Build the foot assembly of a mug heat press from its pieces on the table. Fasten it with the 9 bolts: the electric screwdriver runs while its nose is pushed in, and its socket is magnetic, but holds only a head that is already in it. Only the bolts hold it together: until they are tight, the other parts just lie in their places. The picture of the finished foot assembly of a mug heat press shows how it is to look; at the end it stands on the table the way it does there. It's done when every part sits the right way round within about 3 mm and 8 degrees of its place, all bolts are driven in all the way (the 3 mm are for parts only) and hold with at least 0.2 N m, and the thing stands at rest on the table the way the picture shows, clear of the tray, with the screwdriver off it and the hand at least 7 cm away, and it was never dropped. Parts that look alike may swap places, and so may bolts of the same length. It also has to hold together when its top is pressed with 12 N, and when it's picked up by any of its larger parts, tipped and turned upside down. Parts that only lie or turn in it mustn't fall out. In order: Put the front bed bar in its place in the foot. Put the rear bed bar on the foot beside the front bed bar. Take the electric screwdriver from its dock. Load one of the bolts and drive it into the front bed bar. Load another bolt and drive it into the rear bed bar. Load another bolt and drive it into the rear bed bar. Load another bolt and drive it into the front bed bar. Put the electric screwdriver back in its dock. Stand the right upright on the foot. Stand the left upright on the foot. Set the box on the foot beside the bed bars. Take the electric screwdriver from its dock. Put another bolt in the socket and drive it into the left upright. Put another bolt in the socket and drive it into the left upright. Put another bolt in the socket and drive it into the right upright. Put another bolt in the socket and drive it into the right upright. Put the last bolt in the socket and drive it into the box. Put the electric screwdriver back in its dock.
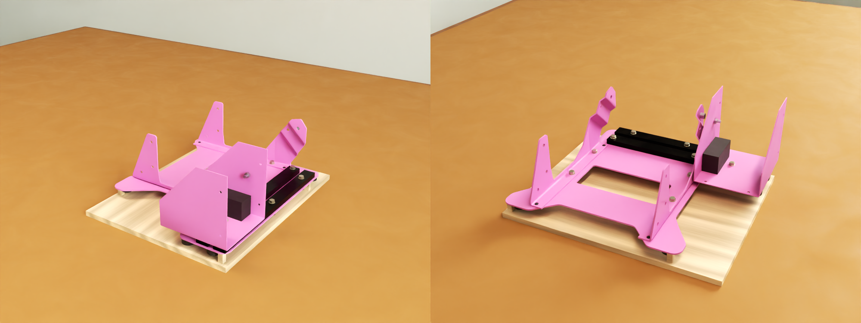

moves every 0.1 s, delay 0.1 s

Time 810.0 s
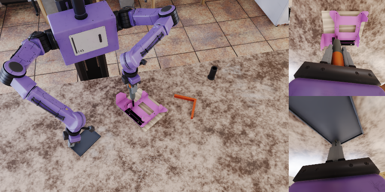C555 R402790376469594485543500410002e355695419 L482747435500600499557499418029e529686505

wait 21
R500495501 L500493500
R501486503501500499500 L500484500
R511480509504499495500 L500470500
R526478518508497489500 L499457500
R541485529514495481500 L499447500
R551494536519493474500 L499441499500501500500
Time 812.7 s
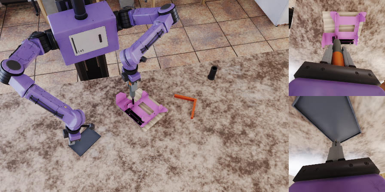C555 R406785380475596490545502410002e353693420 L482738435500600499557499418029e527681506

R555502539523492469500 L497445490500509500500
R555505540524491466500 L494455479500521500500
R554504539525491465500 L491470468500532500500
R552503538525492464500 L490484463500538500500
R551502537525492464500 L490493464499541500500
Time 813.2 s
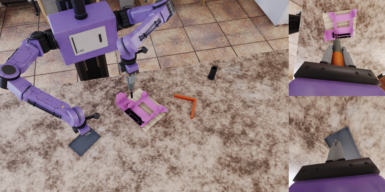C555 R425785393511598515555507417002e347702419 L481721430500600500542500409029e521675503

R551502537525492465500 L490498467499542500500
R550502536524492466500 L488501470499542500500
R549501535522493468500 L484505473499541500500
R545501532519494472500 L480509479499541500500
R540499529516495477500 L477514487499541500500
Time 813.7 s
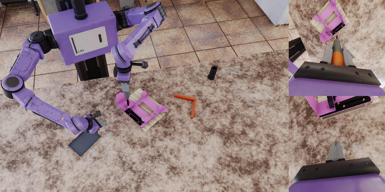C555 R445785408548573548567505426002e348719417 L476720417500600500487500401029e511674493

R534499525513496482500 L476517496499542500500
R527500521509497487500 L476520504500541500500
R519500514506498492500 L476522509500539500500
L476523511500537500500
R504500503 L478524511500532500500
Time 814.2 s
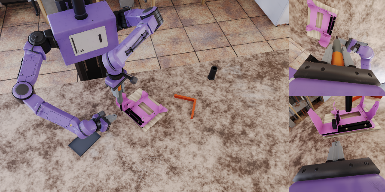C555 R458785417560551562572500431002e354731418 L467727415500600499436500423029e507677488

L482526510500527500500
L488526507500519500500
L493524504
L497518502500505501500
hold
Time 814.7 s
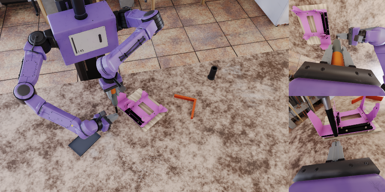C555 R459785418560549563572500431002e355731418 L460737418501600499413500450029e509681487

hold
hold
hold
L500499501
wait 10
L500499501
L501501503
L501502504
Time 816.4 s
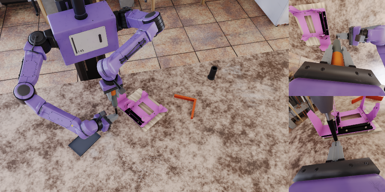C555 R459785418560549563572500431002e355731418 L460740418500600499413499451029e510682487

L502503504
R500499500 L502503503
L501503502
L500503501
L499503501
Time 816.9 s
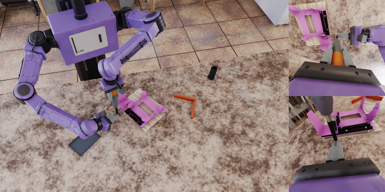C555 R459785418560549563572500431002e355731418 L461742419500600499413499451029e511683487

hold
L499503501
L500499500
hold
L500498500
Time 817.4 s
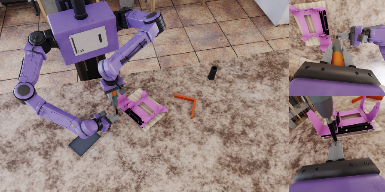C555 R459786418560550563572500431002e355731418 L461743419500600499413499451029e511683487

hold
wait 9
L499500500
L499500499
hold
L499499499500500500500
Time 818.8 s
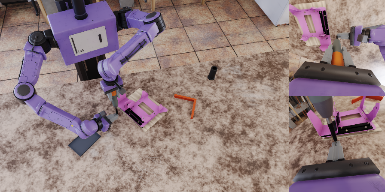C555 R459785418560549563572500431002e355731418 L460742419500600499413500451029e510683487

L499500499
hold
hold
L500499500
L500499501499493500500
L500499501499473500500
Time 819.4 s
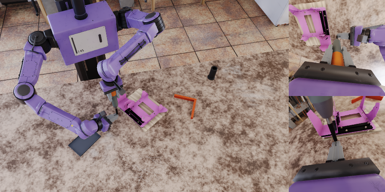C555 R459785418560549563572500431002e355731418 L460742419501600500413500451029e510683486

L500500501499452500500
L500500501500436500500
L500500501500430500500
L500499501500428500500
L500499501500427500500
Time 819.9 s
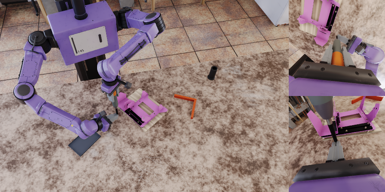C555 R459785418560549563572500431001e355731418 L460743419501600499464499407029e511684486

L499499501500427500500
L499500501500434500500
L499500501500454500500
L499500501500475500500
L500499501
